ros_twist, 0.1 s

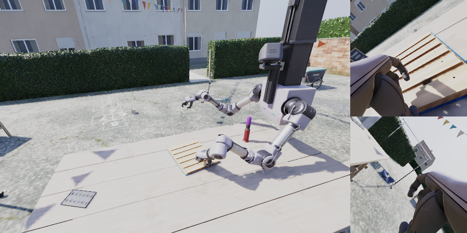R 657 -437 162, 50 -12 -85, 84 30 45, 31, tips 15 15 110, 24 79 111, 5 43 74, -11 40 66, -27 38 60. L 597 231 34, 7 -15 -99, -53 83 -17, 32, tips 16 -14 109, 24 -78 111, 5 -44 74, -11 -40 66, -27 -37 59. Base. Camera 772 1043 734, -1 -91 -41, -100 3 -5

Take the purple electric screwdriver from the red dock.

right_twist: {linear: {x: 0.000, y: 0.000, z: 0.000}, angular: {x: 0.00, y: 0.00, z: 0.00}}
right_gripper: {position: 0.032}
right_thumb: {thumb_x: 0.000, thumb_y: 0.000, thumb_z: 0.000}
right_index: {index_x: 0.000, index_y: 0.000, index_z: 0.000}
right_middle: {middle_x: 0.000, middle_y: 0.000, middle_z: 0.000}
right_ring: {ring_x: 0.000, ring_y: 0.000, ring_z: 0.000}
right_little: {little_x: 0.000, little_y: 0.000, little_z: 0.000}
left_twist: {linear: {x: -0.017, y: -0.004, z: 0.014}, angular: {x: 0.00, y: 0.00, z: 0.00}}
left_gripper: {position: 0.033}
left_thumb: {thumb_x: 0.000, thumb_y: 0.000, thumb_z: 0.000}
left_index: {index_x: 0.000, index_y: 0.000, index_z: 0.000}
left_middle: {middle_x: 0.000, middle_y: 0.000, middle_z: 0.000}
left_ring: {ring_x: 0.000, ring_y: 0.000, ring_z: 0.000}
left_little: {little_x: 0.000, little_y: 0.000, little_z: 0.000}
cmd_vel: {linear: {x: 0.000, y: 0.000}, angular: {z: 0.00}}
